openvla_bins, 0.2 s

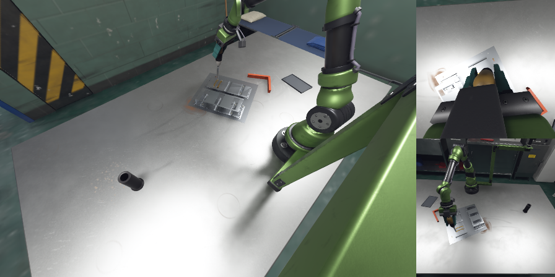R 51 -432 699, -31 24 92, 64 -66 39, 37. Camera 531, 0 -52 -85

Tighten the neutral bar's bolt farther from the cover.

128 130 130 128 130 131 75
